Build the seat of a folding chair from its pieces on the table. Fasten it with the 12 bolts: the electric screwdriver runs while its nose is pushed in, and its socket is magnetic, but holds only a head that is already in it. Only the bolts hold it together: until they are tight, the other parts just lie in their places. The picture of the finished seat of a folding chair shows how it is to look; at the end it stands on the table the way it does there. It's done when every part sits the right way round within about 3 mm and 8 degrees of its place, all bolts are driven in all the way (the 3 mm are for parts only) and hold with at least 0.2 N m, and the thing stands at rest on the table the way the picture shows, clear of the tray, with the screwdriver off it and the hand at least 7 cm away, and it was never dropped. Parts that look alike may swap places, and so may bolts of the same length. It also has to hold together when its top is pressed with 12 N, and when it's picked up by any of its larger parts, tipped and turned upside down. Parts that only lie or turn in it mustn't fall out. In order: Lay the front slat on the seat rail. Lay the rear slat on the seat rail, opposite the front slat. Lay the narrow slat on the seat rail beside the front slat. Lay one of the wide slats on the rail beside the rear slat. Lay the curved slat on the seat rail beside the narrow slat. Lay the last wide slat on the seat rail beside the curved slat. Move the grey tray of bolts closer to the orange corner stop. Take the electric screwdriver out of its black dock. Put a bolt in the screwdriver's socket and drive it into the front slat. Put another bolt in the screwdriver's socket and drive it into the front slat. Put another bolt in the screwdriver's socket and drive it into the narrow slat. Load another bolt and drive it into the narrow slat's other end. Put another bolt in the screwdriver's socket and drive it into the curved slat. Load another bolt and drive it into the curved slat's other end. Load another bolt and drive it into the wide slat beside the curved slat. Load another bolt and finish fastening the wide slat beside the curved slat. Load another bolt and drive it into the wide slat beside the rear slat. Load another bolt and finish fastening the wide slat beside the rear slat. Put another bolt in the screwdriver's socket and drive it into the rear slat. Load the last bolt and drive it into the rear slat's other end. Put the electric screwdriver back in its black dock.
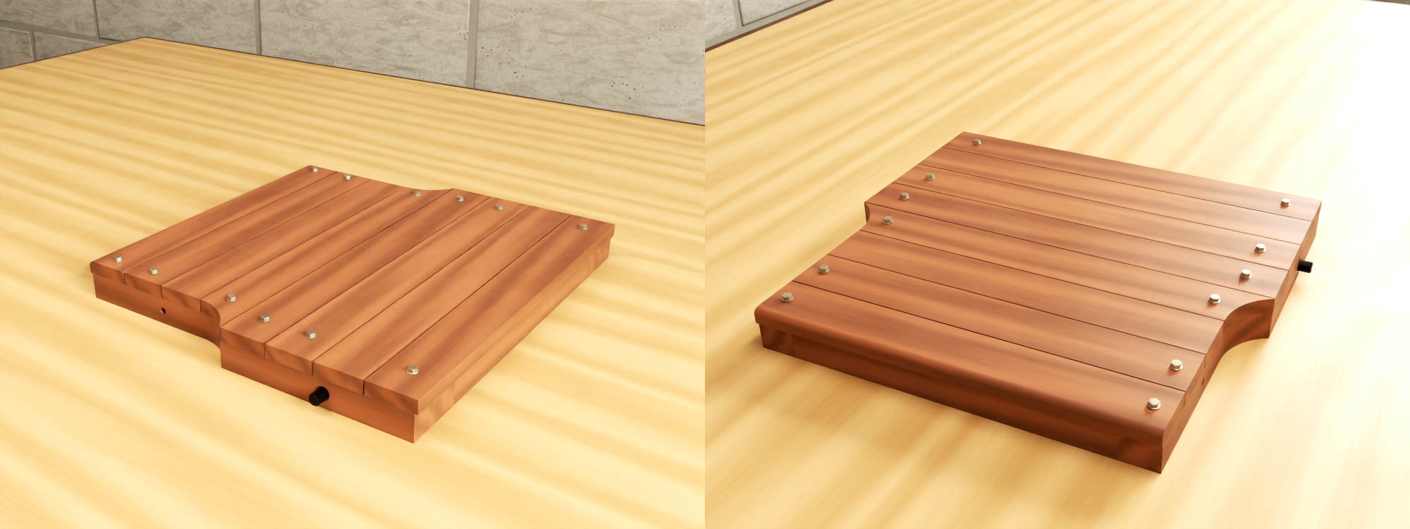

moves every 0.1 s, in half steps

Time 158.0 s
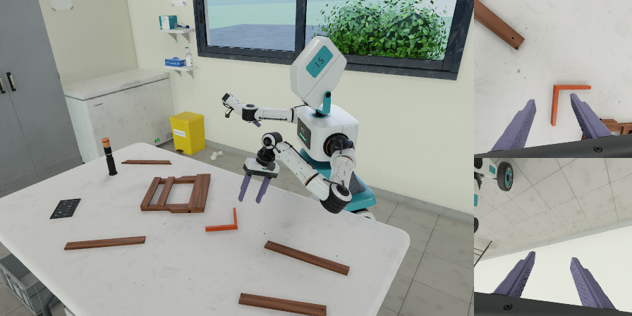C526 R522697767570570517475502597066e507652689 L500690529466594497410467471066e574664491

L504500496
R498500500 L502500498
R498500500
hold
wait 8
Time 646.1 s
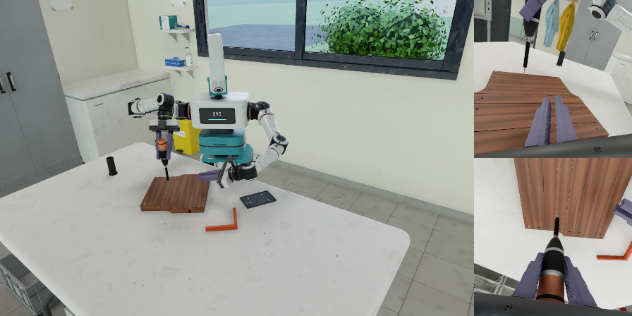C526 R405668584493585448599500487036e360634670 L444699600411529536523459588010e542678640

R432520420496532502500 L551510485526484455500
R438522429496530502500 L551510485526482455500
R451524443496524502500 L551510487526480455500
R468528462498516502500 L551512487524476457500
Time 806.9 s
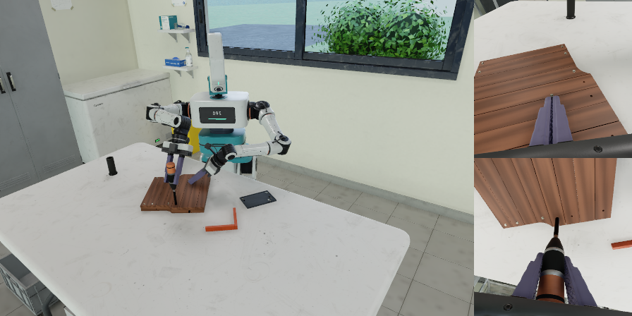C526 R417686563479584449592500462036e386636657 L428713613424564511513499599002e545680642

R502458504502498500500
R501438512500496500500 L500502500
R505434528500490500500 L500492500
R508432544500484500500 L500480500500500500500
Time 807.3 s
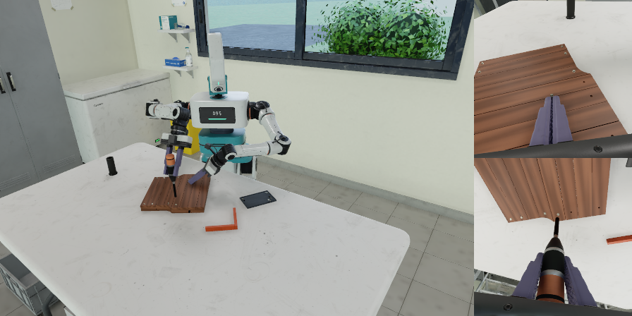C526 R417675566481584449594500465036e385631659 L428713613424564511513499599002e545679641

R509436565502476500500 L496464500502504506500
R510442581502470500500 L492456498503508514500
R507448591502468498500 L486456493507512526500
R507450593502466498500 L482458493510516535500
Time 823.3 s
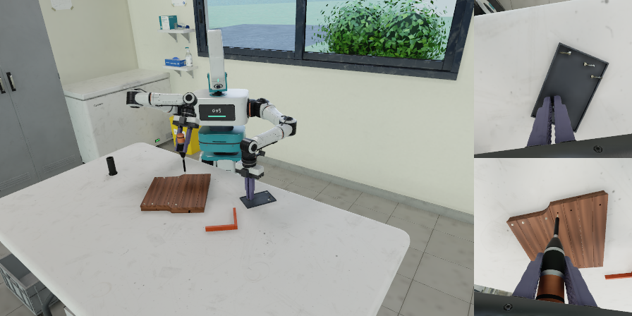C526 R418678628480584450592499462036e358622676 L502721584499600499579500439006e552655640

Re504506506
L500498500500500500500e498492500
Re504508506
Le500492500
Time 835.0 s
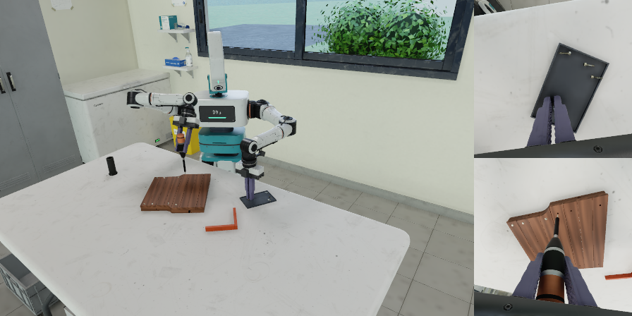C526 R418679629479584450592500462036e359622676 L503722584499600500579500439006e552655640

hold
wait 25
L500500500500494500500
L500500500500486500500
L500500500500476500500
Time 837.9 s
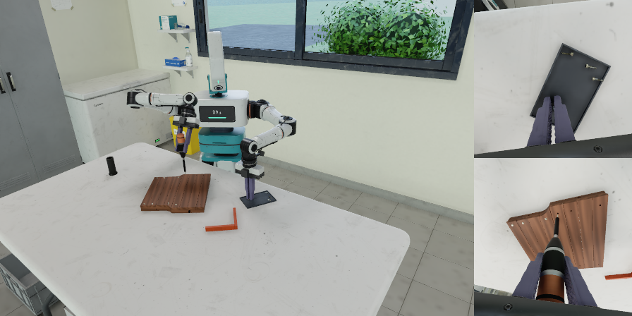C526 R418679629479584450592500462036e359622676 L503722584499600500583500445006e552655640

L500500500500464500500
L502500500500456500500
L502500498500454500500
L502498498500454500500
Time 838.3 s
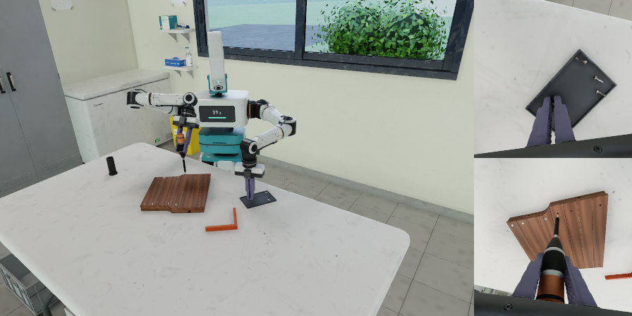C526 R418679629479584450592500462036e359622676 L503722583500600500597500475006e552655640

L500498500500456502500
L500498500500456502500
L502500500500454500500
L502500500500454500500
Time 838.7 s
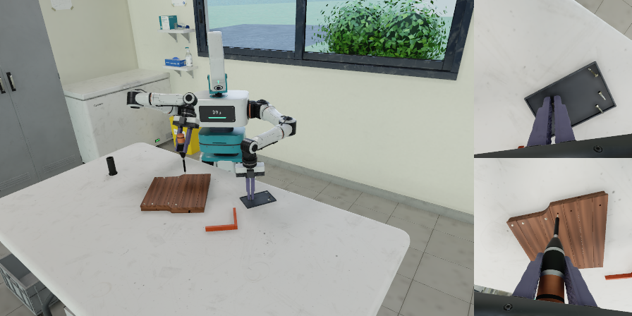C526 R418679629479584450592500462036e359622676 L503722583500600500600500509006e552655640

L500500500500454500500
L500498500500454500500
L500500500500454500500
L502500500500456500500
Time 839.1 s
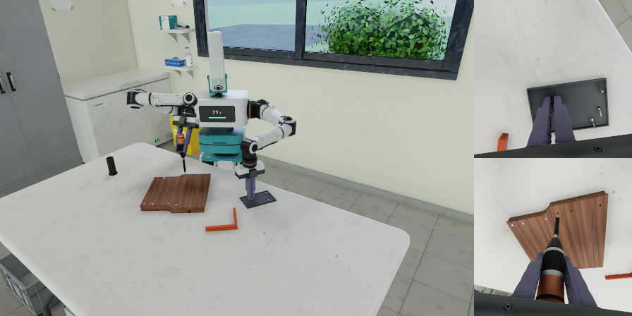C526 R418679629479584450592500462036e359622676 L503721583500600500590500543006e552655640

L502500500500456500500
L502500500500462500500
L500500500500472500507
L500500500500484500500
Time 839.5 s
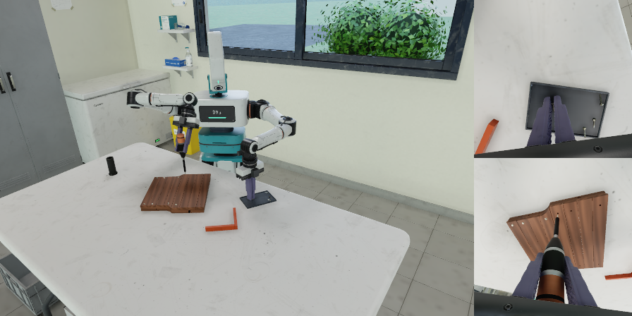C526 R418679629479584450592500462036e359622676 L503721583500600500577500564006e552655640

hold
hold
hold
hold
hold
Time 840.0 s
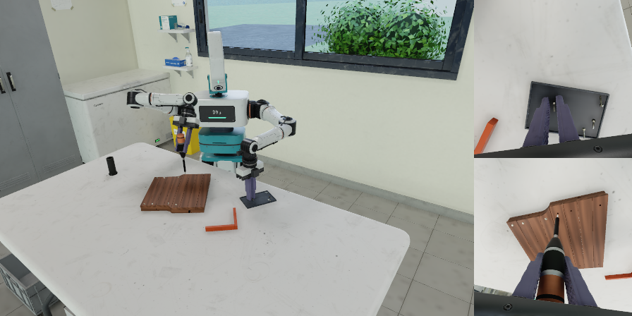C526 R418679629479584450592500462036e359622676 L503722583500600500576500565013e552655640

L500494500
L500488500500500500497
L504472494500500500507
L513454485
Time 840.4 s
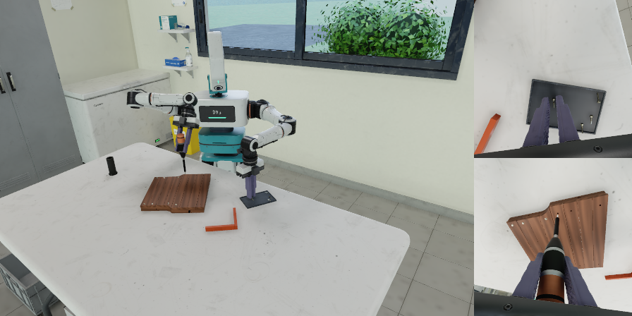C526 R418679629479584450592500462036e359622676 L504717582500600500576500565012e552654640

L517450479
L517456479500500502500
L511472485
L504488494
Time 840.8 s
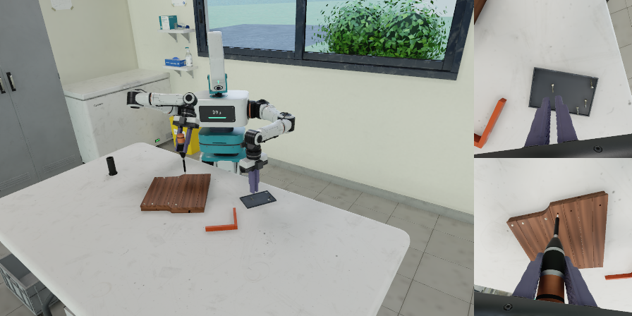C526 R418679629479584450592500462036e359622676 L507709578499600500576501565010e550650640

L500498500
hold
hold
hold
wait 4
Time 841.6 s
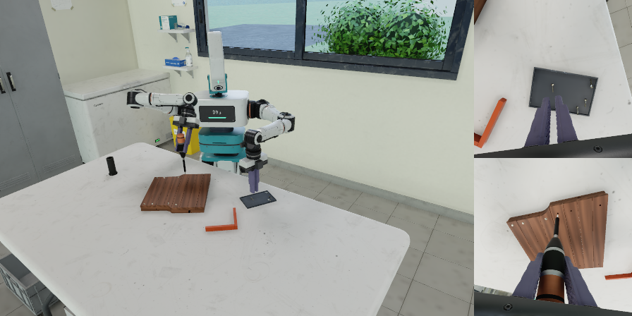C526 R418679629479584450592500462036e359622676 L507709578499600500576501565010e550650640

hold
hold
hold
hold
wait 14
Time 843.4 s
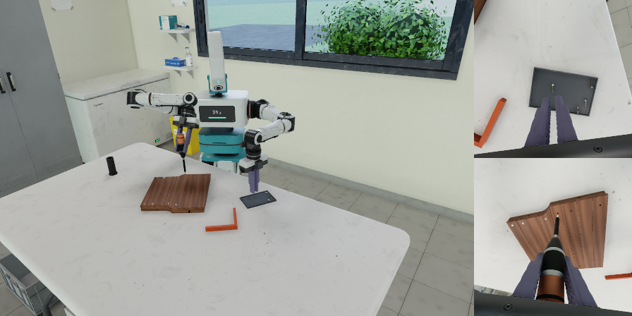C526 R418679629479584450592500462036e359622676 L507709578499600500576501565010e550650640

hold
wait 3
L500502500
R500500500 L500516502500504500500
R500504500 L498536506500508500500
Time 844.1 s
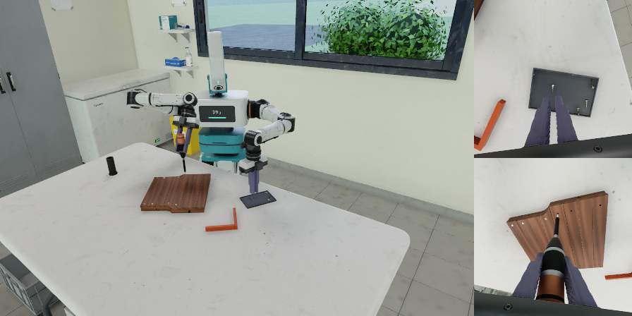C526 R418679628479584450592500462036e358622676 L507712579499600500577501563010e550650640

R500508500 L498548508500510498500
R500510502 L496546506498510500500
R500510502 L498536504498508500500
R500508500 L500524502
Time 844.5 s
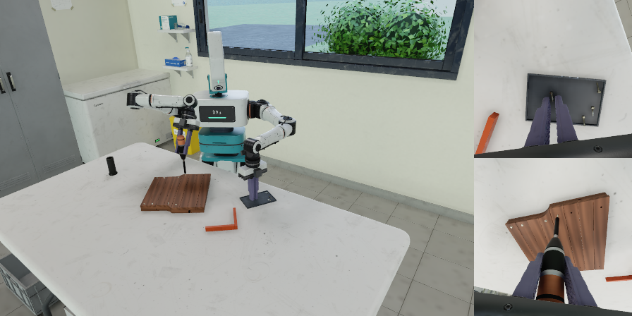C526 R418681629479584450592500462036e358623676 L506721580500600499581501558010e552655640

R500506500 L500516502
R500506500 L500512500
hold
hold
L500504500
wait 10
R502500500 L500504500500500500496
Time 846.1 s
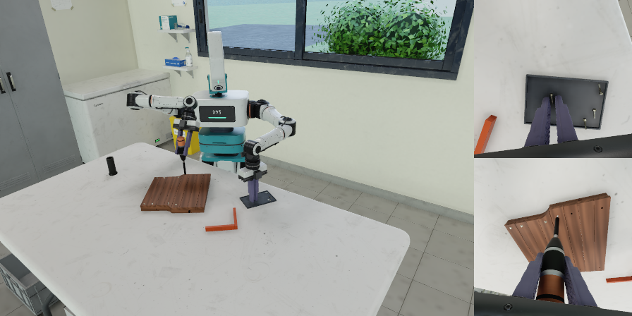C526 R418683628479584450592500462036e358624675 L506722580500600499581501558010e552656640

R502502500
R500504500
R500506500 L498504500500500500497
R500506500
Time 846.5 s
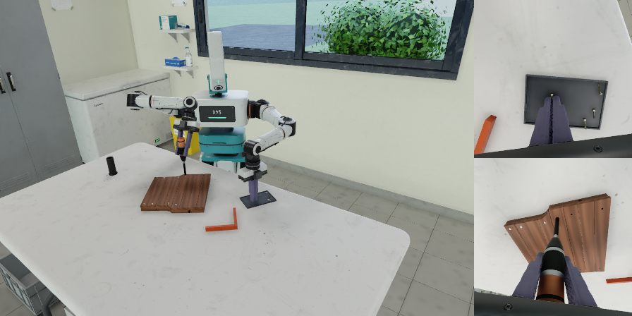C526 R418684629479584450592500462036e358625675 L506722580500600499581500558002e551656640

R500506500
R500508500
R500510500
R500510500
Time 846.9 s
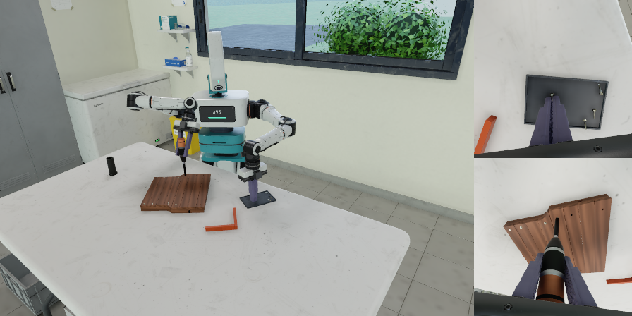C526 R418684629479584449592500462036e358625675 L506722580500600499581501558002e551656640

hold
hold
R500508500
L500500500
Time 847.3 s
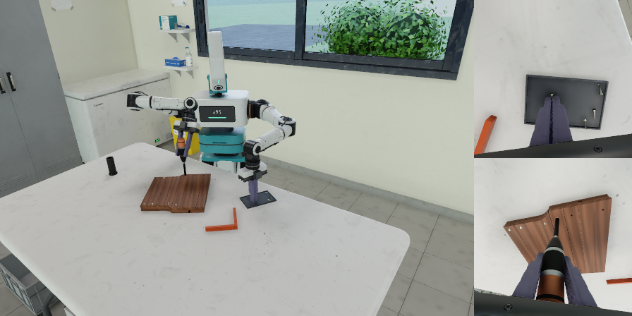C526 R418685629479584449592500462036e358625675 L506722580500600499581501558002e551656640

L500492500
R498508500 L500472500
L500446498
L500436498
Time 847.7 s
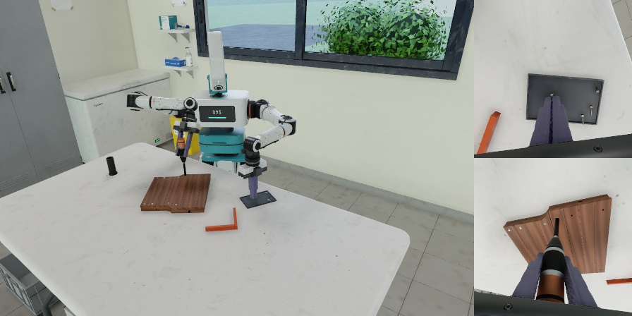C526 R418685629479584449592500462036e358625675 L506716580500600499581501558002e551653640

R500508500 L498442500
L498460500
L498482500
hold
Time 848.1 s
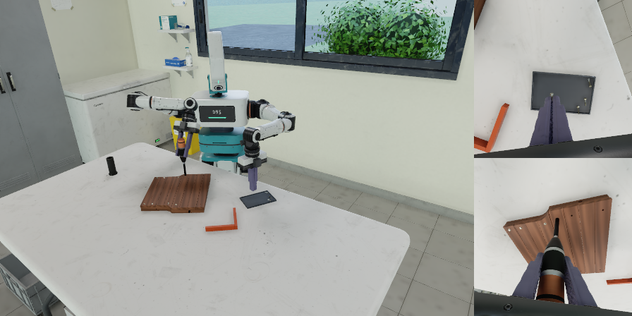C526 R418685629479584449592500462036e358625675 L506707580500600499581501558002e550649640

L500500500
hold
hold
hold
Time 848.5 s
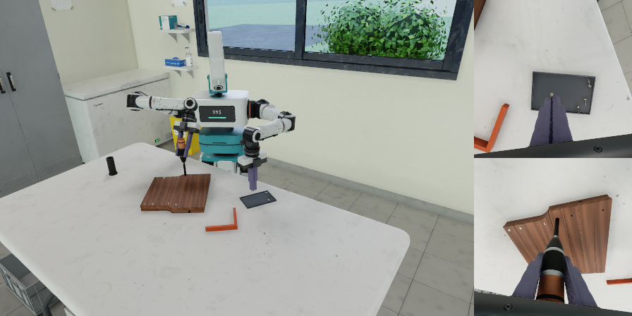C526 R418685629479584449592500462036e358625675 L506707580500600499581501558002e550649640

hold
hold
hold
hold
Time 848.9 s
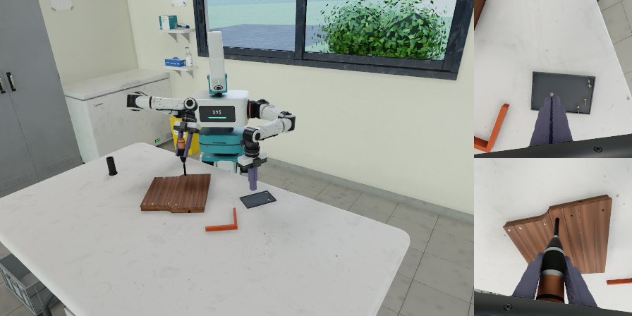C526 R418685629479584449592500462036e358625675 L506707580500600499581501558002e550649640

hold
hold
hold
hold
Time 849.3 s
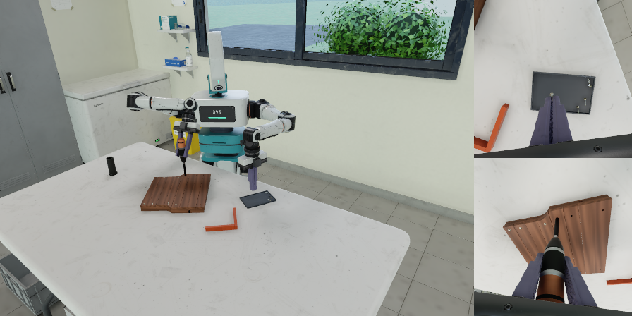C526 R418685629479584449592500462036e358625675 L506707580500600499581500558002e550649640

L498500500
L488500501500496504500
L474500503502492508500
R500506500 L452500507503488514500
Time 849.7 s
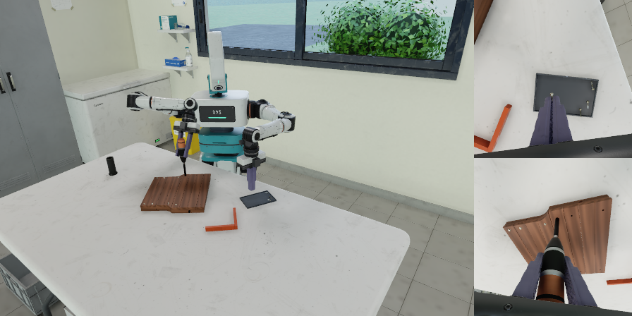C526 R418685629479584449592500462036e358625675 L503707580497600500580503561002e550649640

L429500510505482520500
L409500515507476524500
L393498516508472530500
L385498518512472533500e478514493
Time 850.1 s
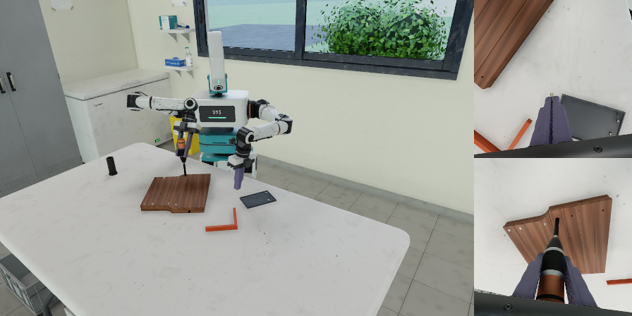C526 R418685629479584449592500462036e358625675 L484707583479598503567512573002e546652638

L385498518514470533500
L385498518514470533500
R500508500 L385498518516472533500
L385492518518472533500
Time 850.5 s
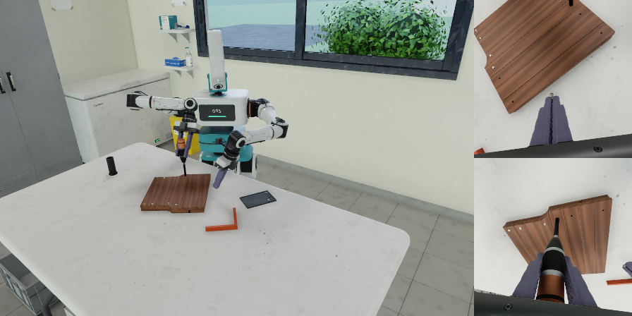C526 R418685629479584449592500462036e358624674 L459706588456589507545516588002e540657637

L385492518520474531500
L387492518522474531500
L393494518522476531500
L405502517521480527500
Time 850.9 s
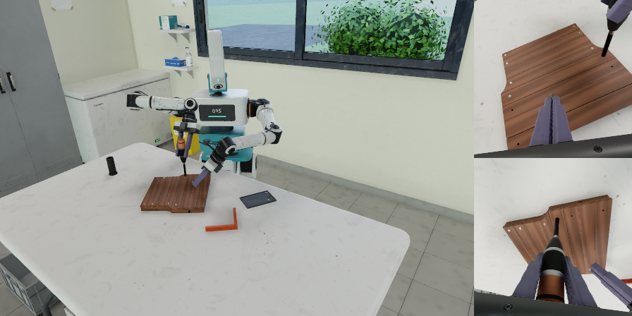C526 R418686629479584449592500462036e358624674 L435704592435576510524508597002e532664636

L421508514519482523500
R500508500 L441518511513486519500
L460526506507492512500
L480532503504496506500
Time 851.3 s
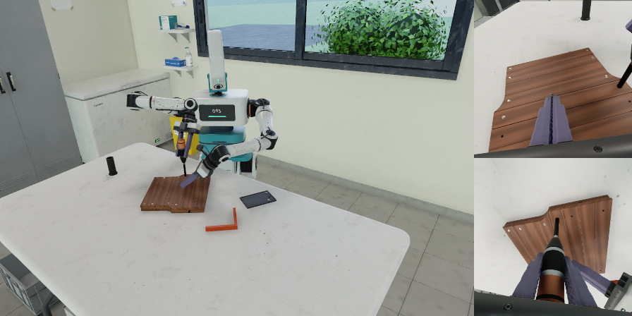C526 R418686629479584449592500462036e359625674 L421708594425565510514500599002e527671637

L494532500
L500526500
L500518500
L500510498
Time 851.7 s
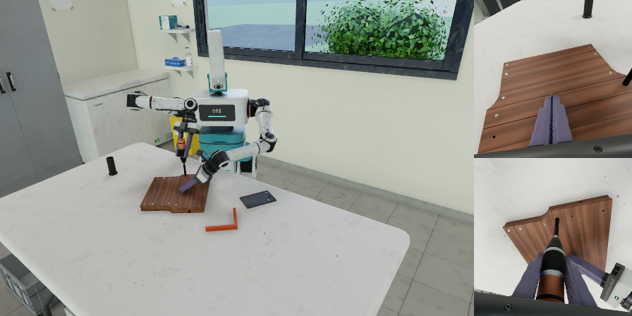C526 R418686629479584449592500462036e359625674 L420713594424564510513500599002e526674638

L502506498
R498508500
hold
hold
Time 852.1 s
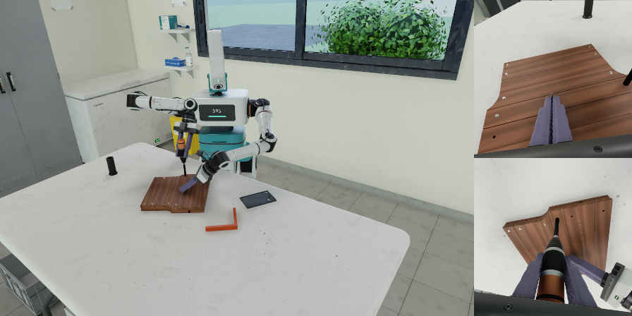C526 R418686629479584449592500462036e358625674 L420713594424564510513500599002e526674638

hold
R500508500
hold
hold
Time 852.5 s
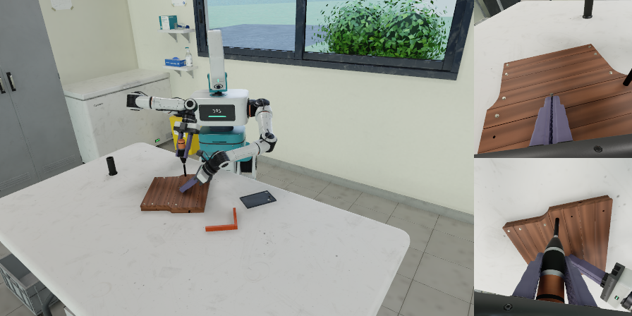C526 R418686629479584449592500462036e358625674 L420713594424564510513500599002e526674638

hold
hold
hold
hold
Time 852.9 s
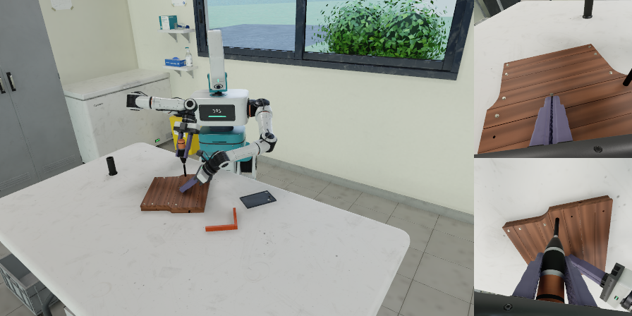C526 R418686629479584449593500462036e358625674 L420713594424564510513500599002e526674638

hold
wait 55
R500504500
R500502500
R500494500
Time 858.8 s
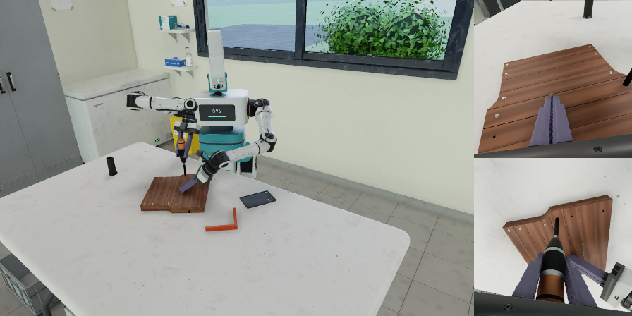C526 R418686629479584449592500462036e358625674 L420713594424564510513500599002e526674638

R500484502
R502468498500498500500
R502448494502496500500
R503434482502490500500 L502500500
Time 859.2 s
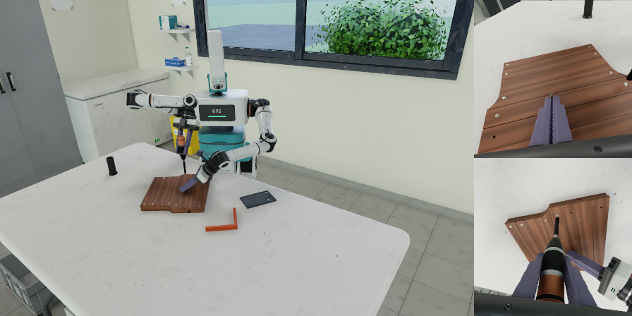C526 R419680628480584450593500463036e358622675 L420713594424564510513500599002e526674638

R506426468500482500500 L502490500
R506422454500472500500 L502474502502502502500
R507422438500462500500 L500458508503506510500
R506428430498458500500 L499456518507510520500
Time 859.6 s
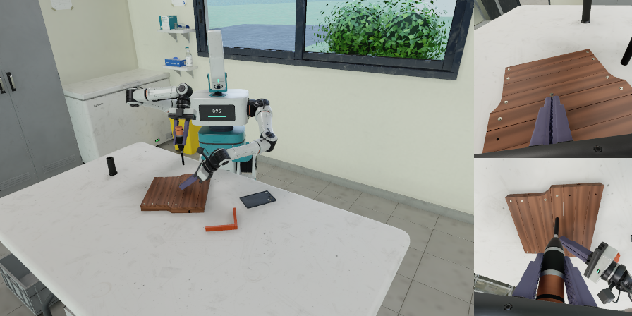C526 R420663618491585448599500483036e357620678 L420708595422562512515499599002e527673638

R506440428498458500500 L499458528508514530500
R507458438496464500500 L498462534512518539500
R506476454496472500500 L498470538514520545500
R503492472496482502500 L500476536512520545500
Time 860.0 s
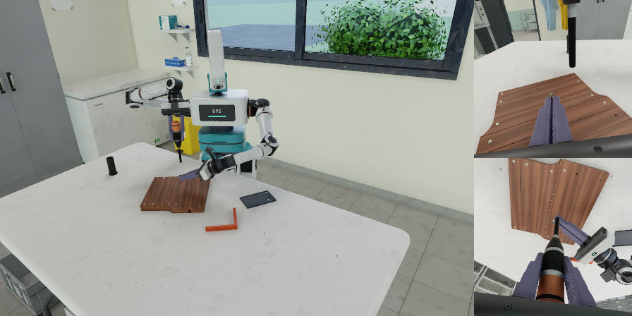C526 R421654605505584446600500510036e357622677 L420700602411537527528497596002e528681641

R503510488 L502480534510518541500
R502520498e496504502 L503484528508514530500
R502520502500500500500 L501490518507508520500
R502514502 L501492512503506512500
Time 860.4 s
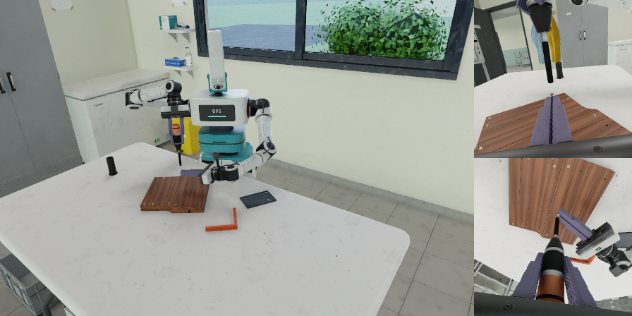C526 R422657603507584446599501513036e356623677 L421696607408513537538499593002e525688644

R500510502 L500496504502502506500
R500504502 L500500500
R500500502
hold
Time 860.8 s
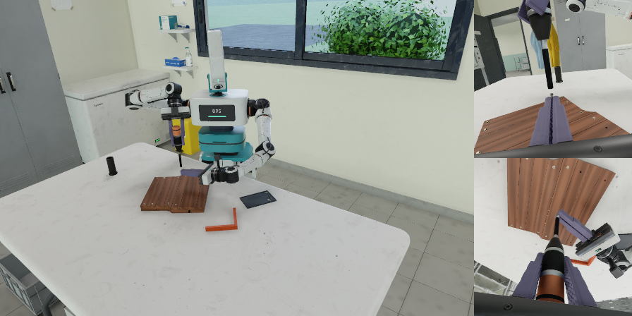C526 R422659604507584446599501513036e356624677 L421696608408510538538499592002e525689644

L500500500
hold
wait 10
R500502500
R502504500
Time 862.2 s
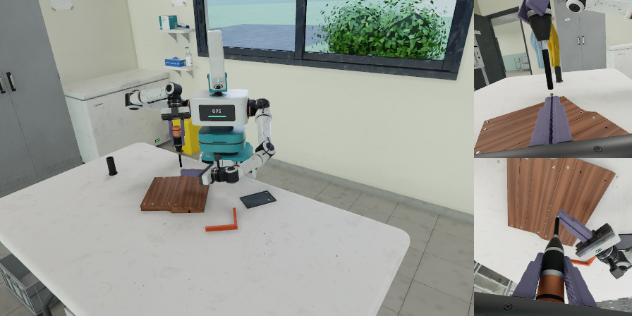C526 R422659604507584446599501513036e356624677 L421696608408511538538499592002e525689644

R502508500
R502512500
R502514500
R502512502
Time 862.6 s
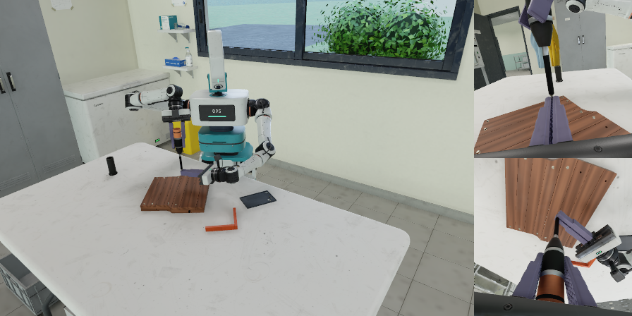C526 R422662603507584446599501513036e355625676 L421696608408511538538499592002e525689644

R502512502
R500514500
R500514500
R500512500
